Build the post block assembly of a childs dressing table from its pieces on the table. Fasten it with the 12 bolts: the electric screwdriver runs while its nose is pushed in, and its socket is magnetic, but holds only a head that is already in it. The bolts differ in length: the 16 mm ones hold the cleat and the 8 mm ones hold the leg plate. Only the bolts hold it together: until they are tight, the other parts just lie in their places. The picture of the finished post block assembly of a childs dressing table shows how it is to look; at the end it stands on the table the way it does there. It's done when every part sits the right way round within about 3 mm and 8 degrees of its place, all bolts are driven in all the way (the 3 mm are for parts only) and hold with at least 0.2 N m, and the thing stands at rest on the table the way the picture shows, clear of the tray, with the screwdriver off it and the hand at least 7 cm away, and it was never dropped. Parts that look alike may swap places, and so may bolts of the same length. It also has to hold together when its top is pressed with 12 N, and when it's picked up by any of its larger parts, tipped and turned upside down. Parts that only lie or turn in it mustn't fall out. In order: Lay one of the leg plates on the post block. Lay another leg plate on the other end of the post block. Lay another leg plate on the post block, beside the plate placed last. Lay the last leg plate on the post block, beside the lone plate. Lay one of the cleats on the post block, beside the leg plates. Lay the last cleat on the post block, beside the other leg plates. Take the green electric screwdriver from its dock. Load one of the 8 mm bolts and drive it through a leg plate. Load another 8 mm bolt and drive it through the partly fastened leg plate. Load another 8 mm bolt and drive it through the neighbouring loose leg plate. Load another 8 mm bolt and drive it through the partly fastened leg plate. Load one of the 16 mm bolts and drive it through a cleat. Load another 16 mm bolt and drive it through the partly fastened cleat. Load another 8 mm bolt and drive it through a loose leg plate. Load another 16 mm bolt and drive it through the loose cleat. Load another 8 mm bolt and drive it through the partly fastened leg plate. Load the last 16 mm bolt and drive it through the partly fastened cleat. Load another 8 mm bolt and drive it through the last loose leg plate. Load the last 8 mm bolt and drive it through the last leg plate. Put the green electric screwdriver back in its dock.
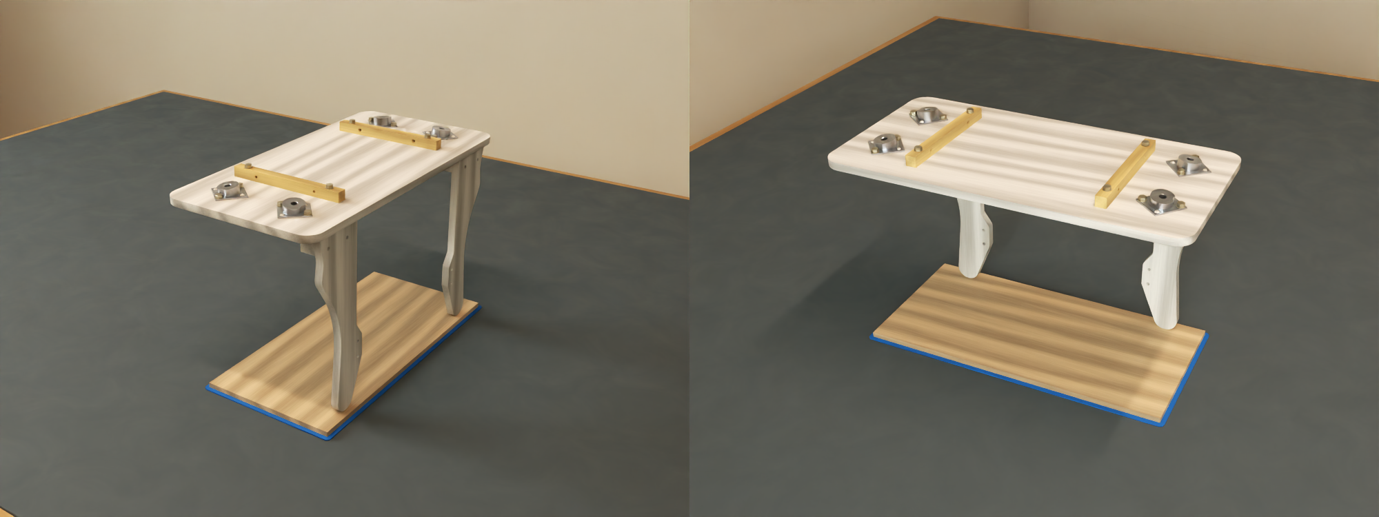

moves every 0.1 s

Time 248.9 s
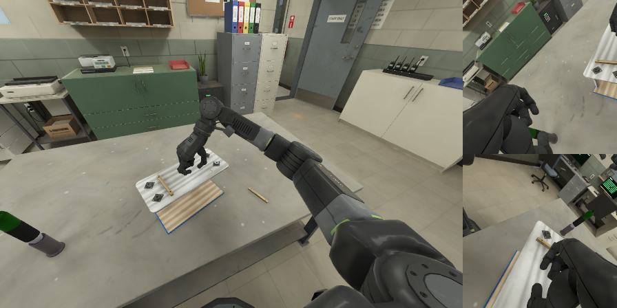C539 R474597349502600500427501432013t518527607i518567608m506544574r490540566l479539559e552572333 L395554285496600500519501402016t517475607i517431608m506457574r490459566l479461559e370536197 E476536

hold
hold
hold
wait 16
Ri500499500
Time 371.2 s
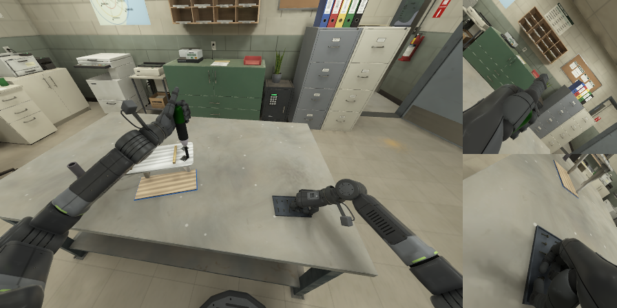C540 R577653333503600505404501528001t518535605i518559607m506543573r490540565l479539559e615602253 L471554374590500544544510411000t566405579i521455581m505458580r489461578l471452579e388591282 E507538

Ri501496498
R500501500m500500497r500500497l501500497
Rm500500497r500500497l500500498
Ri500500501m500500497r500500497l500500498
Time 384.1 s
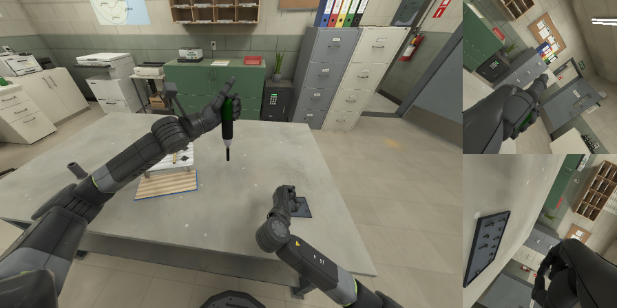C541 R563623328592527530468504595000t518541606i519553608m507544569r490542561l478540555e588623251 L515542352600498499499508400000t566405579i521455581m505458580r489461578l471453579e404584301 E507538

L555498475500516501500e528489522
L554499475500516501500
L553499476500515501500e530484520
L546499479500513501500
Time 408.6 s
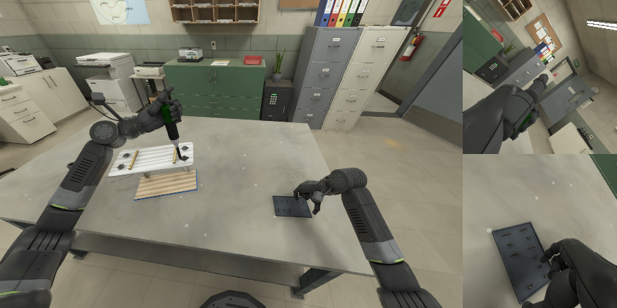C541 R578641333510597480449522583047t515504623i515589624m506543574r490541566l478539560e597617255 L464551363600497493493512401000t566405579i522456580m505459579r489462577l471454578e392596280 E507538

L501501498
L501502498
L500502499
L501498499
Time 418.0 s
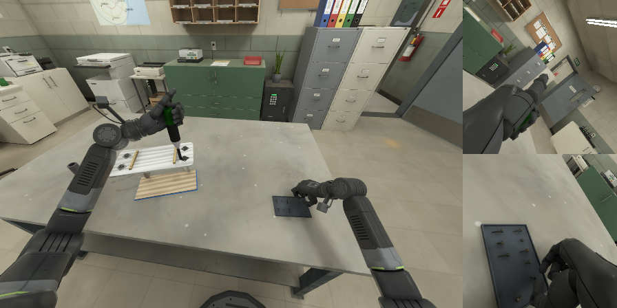C540 R578648341505600502436502577002t517534606i518560607m506543574r490540566l479539559e596619251 L465553363600499493493513401000t566405579i522456580m505459579r489462577l471454578e395600281 E507538

R497512500501492500500 L497496501
R498512500 L498496500
R499510499500497500500 L499495499
R499507499 L499493499
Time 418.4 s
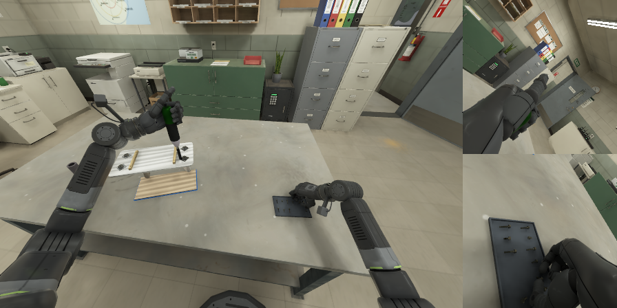C541 R578653341505600503431502572002t517534606i518560607m506543574r490540566l479539559e596619251 L464552363600498493493511401000t566405579i522456580m505459579r489462577l471454578e395600281 E507538

R500504499 L500490498
L500485498
Ri500501501 L501483498
L501480499
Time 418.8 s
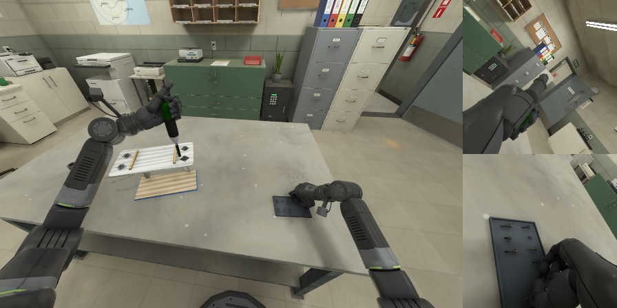C540 R578653342505600503431501572002t517534606i518560607m506543574r490540566l479539559e596619251 L464547363600497493493512401000t566405579i522456580m505459579r489462577l471454578e395598282 E507538

L501480499
L501485499r500500495
hold
Ri499501502
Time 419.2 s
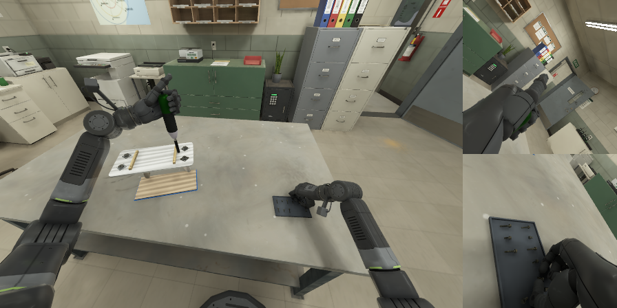C540 R578653342505600503431501572002t517534606i518559608m506543574r490540566l479539559e596619251 L464543363600497493493512401000t566405579i522456580m505459579r489462577l471454578e394595284 E507538

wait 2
Rt500501500i499500501
Rt500502499i500499500 L501498498
Rt501504498i501497498m500501498r500500498l500500498
Rt501504498i501496498m500500497r500500497
Rm500500497l501500497
Ri500498500m500500497r500500497
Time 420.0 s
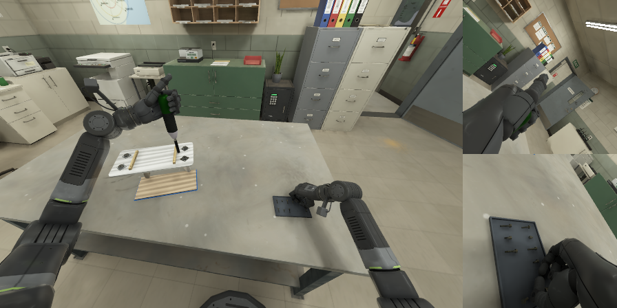C541 R578654342505600503431501572000t518538604i519556605m506543571r491540563l479539557e596619251 L464543363600497493493512401000t566405579i522456580m505459579r489462577l471454578e394595284 E507538

Rt500501500m500500497r499500497l501501497
Rt500501500i500499500m500500497
Rt500501500i500499501m500500497r500500497l500500498
R501501499t500502500i500499501m500500497r500501497l500500498
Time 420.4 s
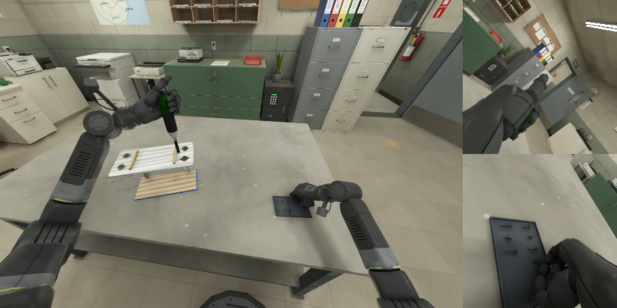C541 R578654341505600503431501572000t518539604i519554605m507543567r490540560l479540554e596619251 L464543363600497493493512401000t566405579i522456580m505459579r489462577l471454578e394595284 E507538

Ri500498501m500500497
Rt500502500i500498500r500501498l500501498
Rm500501498r500501498
R501501499t500503499i500498500l500501499
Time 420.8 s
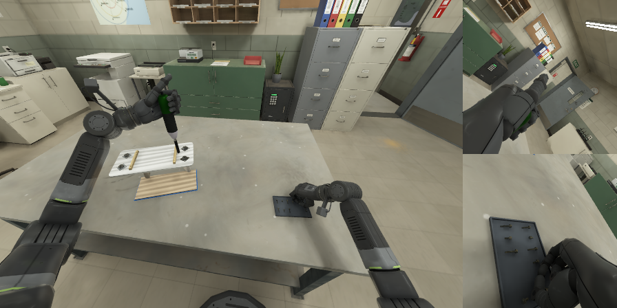C540 R578654342505600503431501572000t518540605i519554606m507544564r490542557l479540552e596619251 L464543363600497493493512401000t566405579i522456580m505459579r489462577l471454578e394595284 E507538

Rm500501499r499501499l500501499
Rm500501499r499501499
hold
hold
Rr500501500
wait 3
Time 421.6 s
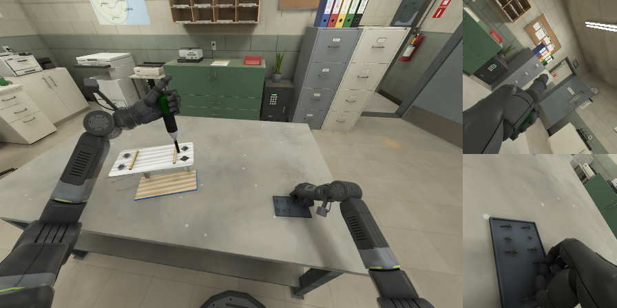C540 R578653342505600503431501572000t518540605i519553606m507545563r490543556l478542551e596619251 L464543363600497493493512401000t566405579i522456580m505459579r489462577l471454578e394595284 E507538

Re516492499
hold
R501500499t500502499i500499500m500500501r500500501l500500501
R501498499m500499502r500499502
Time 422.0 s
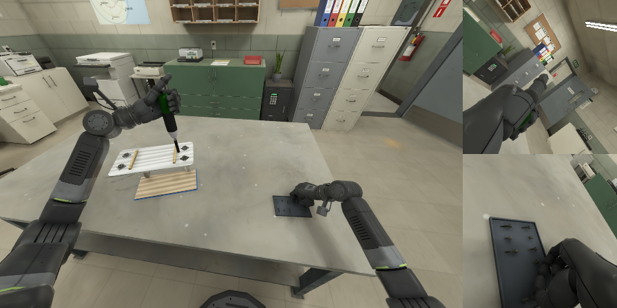C541 R578653342505600503431501572000t518540605i519553606m507545563r490543556l478542551e600617251 L464542363600497493493512401000t566405579i522456580m505459579r489462577l471454578e394595284 E507538

R501497499t500501500m500499503r500499502l501499502
R501496499m500499503r500499502l501499502
Ri500499500r500499502
Rm500500502l500500502
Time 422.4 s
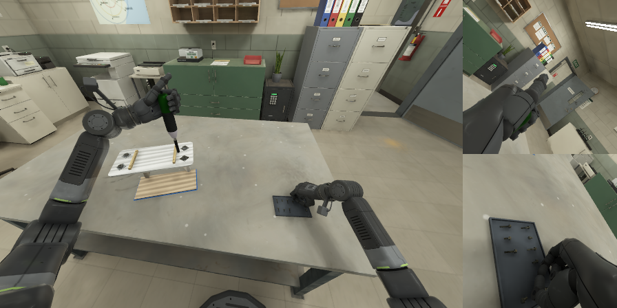C541 R578652341505600503431502572000t518540605i519554607m507544566r490542559l478541553e600616251 L464542363600497493493512401000t566405579i522456580m505459579r489462577l471454578e394595284 E507538

Rr500500501
Rm500500502r500500501
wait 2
Rr500500501
Rl501499501
Rt499501500
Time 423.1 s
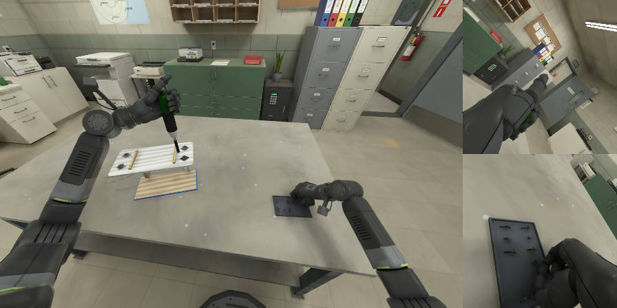C541 R578652341505600503431502572000t518540606i519553607m507544568r490541561l478540555e600616251 L464542363600497493493512401000t566405579i522456580m505459579r489462577l471454578e394595284 E507538

hold
hold
hold
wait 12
Rt501501499
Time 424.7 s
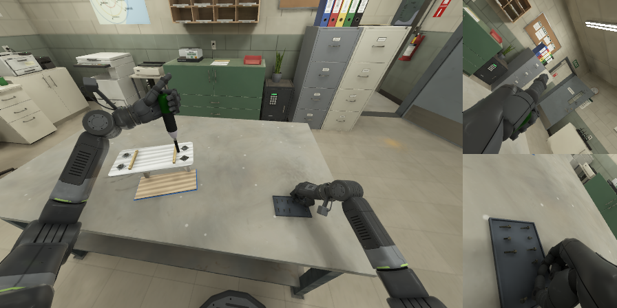C541 R578652341505600503431502572000t517540606i519554607m507544568r490541561l479540556e600616251 L464542363600497493493512401000t566405579i522456580m505459579r489462577l471454578e394595284 E507538

hold
hold
Rt500501500
hold
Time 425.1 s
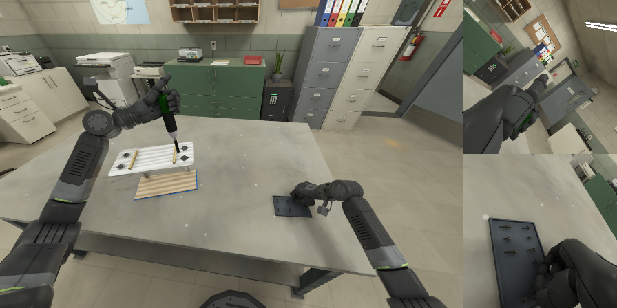C541 R578652341505600503431502572000t518540605i519554607m507544568r490541561l479540556e600616251 L464542363600497493493512401000t566405579i522456580m505459579r489462577l471454578e394595284 E507538

hold
hold
Ri500498499
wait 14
R500498499 L501498498
R500496499 L506497497
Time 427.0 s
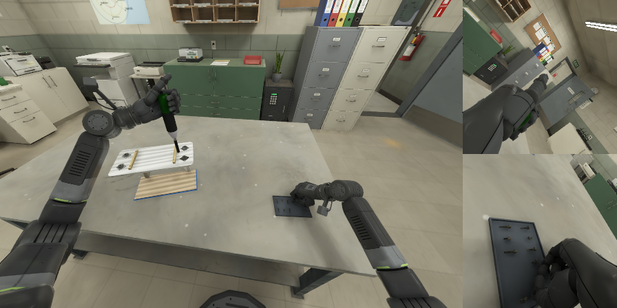C541 R578652341505600503431502572000t518540606i519553607m507544568r490541561l479540556e600616251 L464542363600497493493512401000t566405579i522456580m505459579r489462577l471454578e394595284 E507538

R500492499 L513495495500501501500
R499485498501501498500 L528495490500503501500
R497479496503502496500 L542496486500504501500e507498508
R493474494507504492500 L551497483500505501500
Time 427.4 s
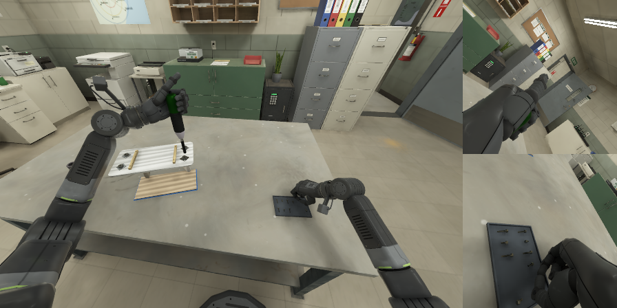C541 R577647341508600504432502573000t518540606i519553607m507544568r490541561l479540556e601616251 L474542360599497489490511401000t566405579i522456580m505459579r489462577l471454578e396595286 E507538

R489471491510507487500 L553497482501505501500
R485470488513509483500 L555499482500505501500
R483470487514510480500 L555499483500504500500
R483473487514510479500 L555498482500505500500
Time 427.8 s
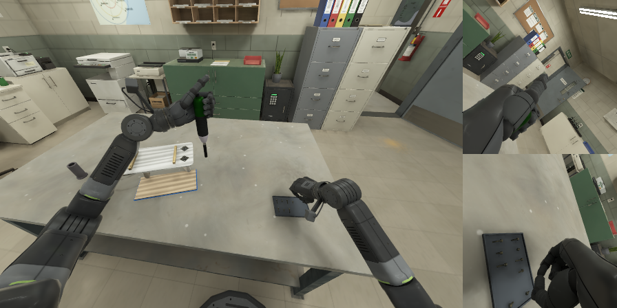C541 R573636338530594518441503580000t518540606i519553607m507544568r490541561l479540556e600618247 L495542354598497483483511402000t566405579i522456580m505459579r489462577l471454578e402595292 E507538

R484476488514509478500 L555498482500505501500
R487483490513508477500 L554498482501505501500
R488488491512508476500 L553499483501504501500
R489491492512508476500 L554499483500505501500
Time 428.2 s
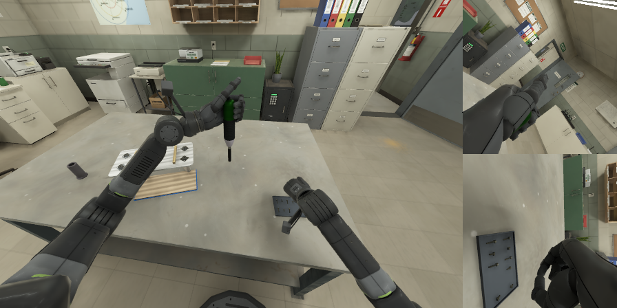C541 R568629334559576528452505588000t518540606i519553607m507544568r490541561l479540556e595621248 L516542347597497476476512404000t566405579i522456580m505459579r489462577l471454578e415597299 E507538

R489491492511507476500 L554498482500505501500
R490492492511507475500 L554499482500505501500
R490493493511507475500 L552499483500504501500
R490494493511507476500 L541499487500503501500
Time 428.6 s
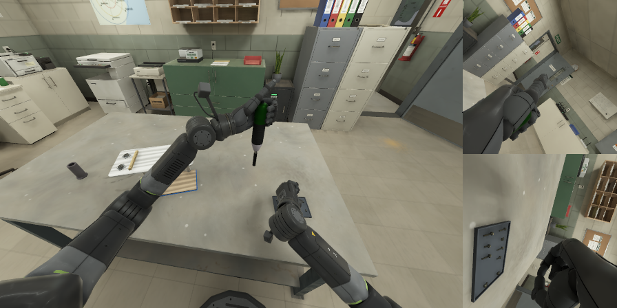C541 R564625331582548531462505593000t518540606i519553607m507544568r490541561l479540556e588624249 L537542340595497469470511405000t566405579i522456580m505459579r489462577l471454578e431598304 E507538

R491494494510507479500 L527498490501502501500
R493494495508505483500 L512498494
R495496497505503488500 L504498497
hold
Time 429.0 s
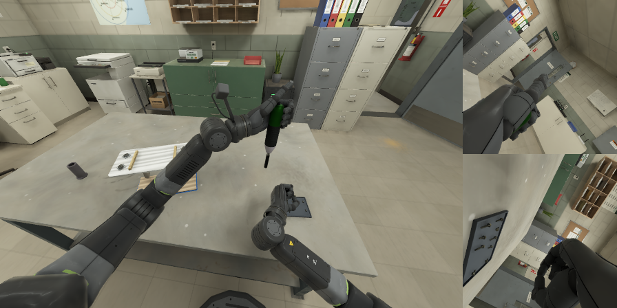C541 R562622329593524528470503595000t518540606i519553607m507544568r490541561l479540556e584625250 L545542338595497467468512406000t566405579i522456580m505459579r489462577l471454578e437598305 E507538

R499498499501501498500
hold
hold
L499498499
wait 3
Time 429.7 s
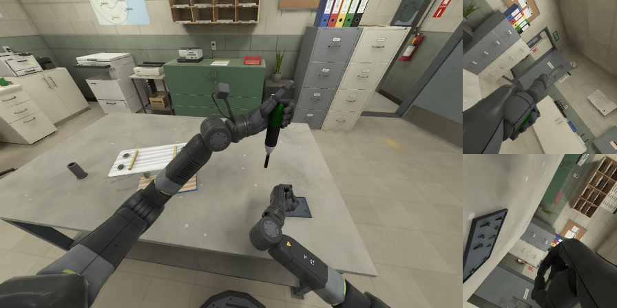C541 R562622329594522528471503596000t518540606i519553607m507544568r490541561l479540556e583625251 L545542338595497468468512406000t566405579i522456580m505459579r489462577l471454578e437598305 E507538

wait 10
L500499498
L506500496500498501500
L514502493501495501500
L528505488501490500500
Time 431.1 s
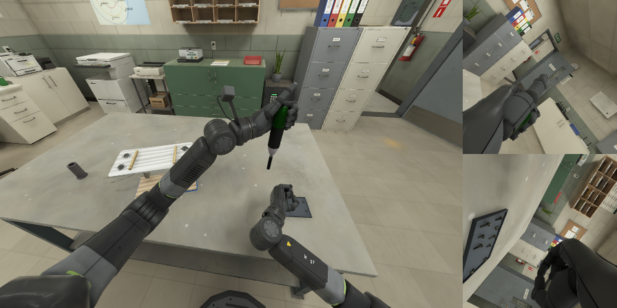C541 R562622329594522528471503596000t518540606i519553607m507544568r490541561l479540556e583625251 L548543337596498472472512405000t566405579i522456580m505459579r489462577l471454578e440599304 E507538

L539509485501485500500i500500495e552526480
L545513483500484500500e554525476
L543517484501487500500e543517479
L536523486501492501500e525510486
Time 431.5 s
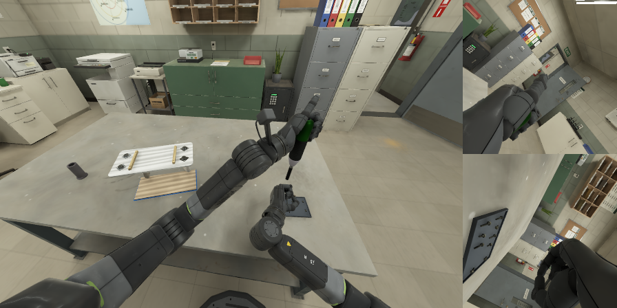C540 R561622329594522528471503596000t518540606i519553607m507544568r490541561l479540556e583625251 L565549332599497489490513401000t566405580i522456580m505459579r489462577l471454578e458608297 E507538

L529527489500496501500e511506492
L520527492e501504496
L513526494e497504497
L506520496e494503499
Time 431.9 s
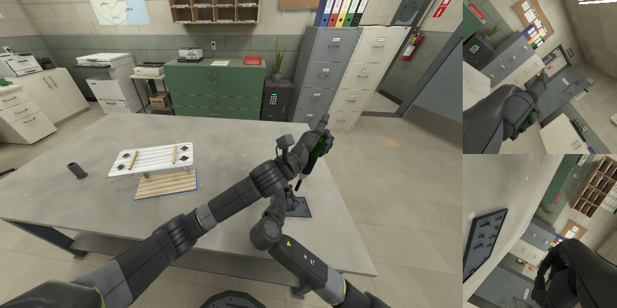C541 R562622329594522528471503596000t518540606i519553607m507544568r490541561l479540556e583625251 L573560329600497492492512401000t566405580i522456580m505459579r489462577l471454578e461611293 E507538

L502514498e493502500
L499506499
hold
hold
L499498499
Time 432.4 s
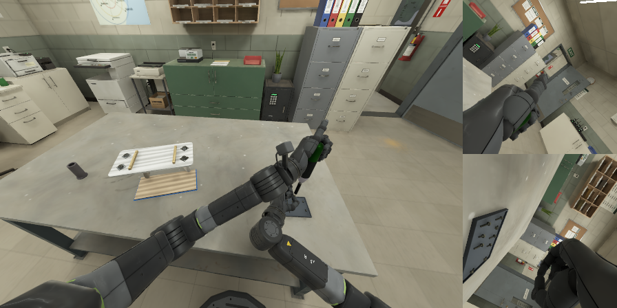C541 R562622329594522528471503596000t518540606i519553607m507544568r490541561l479540556e583625251 L573563329600497492492512401000t566405580i522456580m505459579r489462577l471454578e460612293 E507538

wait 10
Le499499502
L500501500500496501500e503502497
L501504502500491501500e509506491
L501505501500491500500e507506492
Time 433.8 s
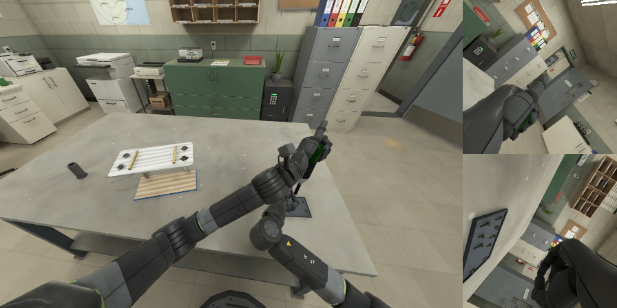C541 R562622329594522528471503596000t518540606i519553607m507544568r490541561l479540556e583625251 L574564330600497497497512401000t566405580i522456580m505459579r489462577l471454578e461613291 E507538

L500504500e501502498
L499502499e496498503
L498501500e495496506
L499501500e495495507
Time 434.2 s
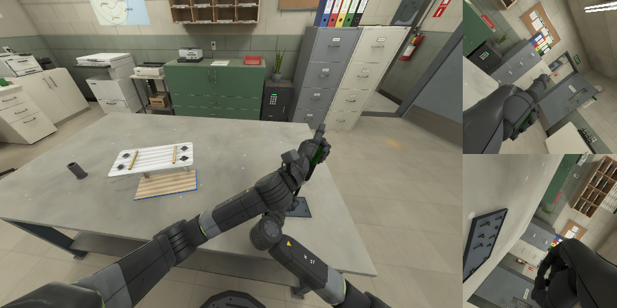C541 R562622329594522528471503596000t518540606i519553607m507544568r490541561l479540556e583625251 L574566330600496501502512401000t566405580i522456580m505459579r489462577l471454578e461613291 E507538

Le495495507
R499498499 Le495494507
L499499500e495494507
L499499500501498501500e499496505
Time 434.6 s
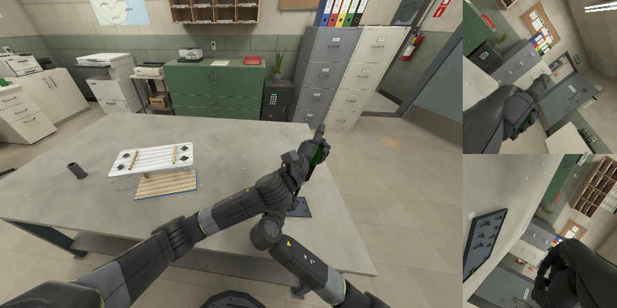C541 R562622329594522528471503596000t518540606i519553607m507544568r490541561l479540556e583625251 L574567331600497501502512401000t566405580i522456580m505459579r489462577l471454578e460611293 E507538

L499499500500495501500e503499501
L499499500500494501500e503499500
L499498499e501497502
L498498499500501501500e495495507
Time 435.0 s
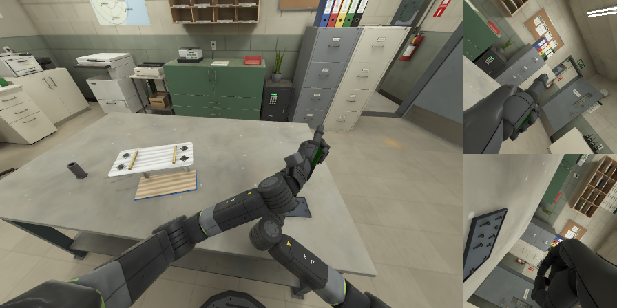C540 R562622329594522528471503596000t518540606i519553607m507544568r490541561l479540556e583625251 L574567331600497507507513401000t566405580i522456580m505459579r489462577l471454578e461611293 E507538

L498498498500506501500e489492511
L499498497500509501500e486489514
L499498496500510501500e486488514
Le491492509
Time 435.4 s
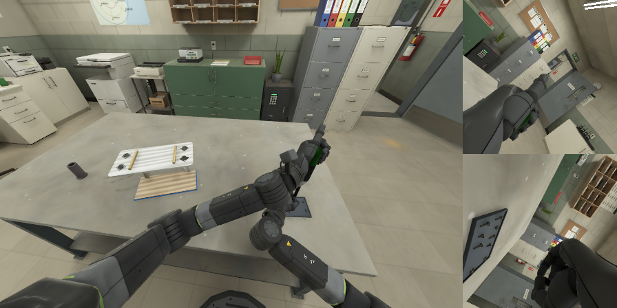C541 R562622329594522528471503596000t518540606i519553607m507544568r490541561l479540556e583625251 L574567330600497497497512401000t566405580i522456580m505459579r489462577l471454578e457608297 E507538

L499498497500501500500e498497503
L500498499501497500500
L500498500501495501500
L499498501500495501500
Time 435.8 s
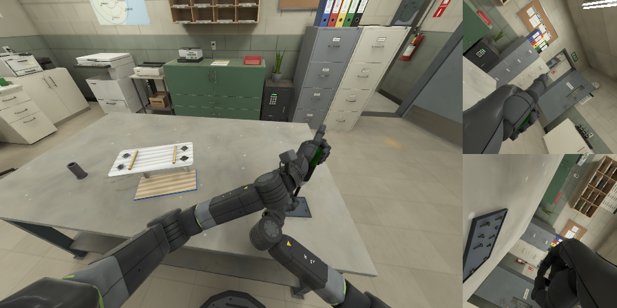C541 R562622329594522528471503596000t518540606i519553607m507544568r490541561l479540556e583625251 L574567330600497499499513401000t566405580i522456580m505459579r489462577l471454578e457608297 E507538

hold
hold
hold
hold
